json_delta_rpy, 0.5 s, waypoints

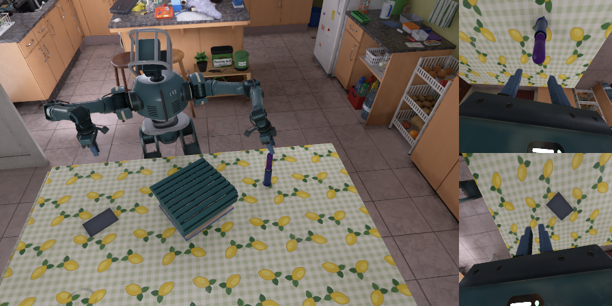R 390 -351 350, 0 0 -100, 99 -17 0, 14. L 558 455 273, 17 33 -93, -89 46 0, 53. Base. Camera 1519 -70 1283, -69 22 -70, 32 95 -2

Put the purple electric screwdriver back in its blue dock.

{"done": true}
